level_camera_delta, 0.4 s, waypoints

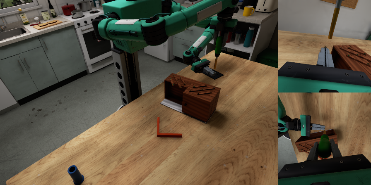R 381 400 875, 0 100 -1, 76 0 -66, 34. L 379 593 885, 51 13 -85, -86 0 -51, 2. Base. Camera 1544, -6 61 79, 100 10 0

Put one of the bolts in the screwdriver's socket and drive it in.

R502499501500500500466 L499500500500500500498 B500500500
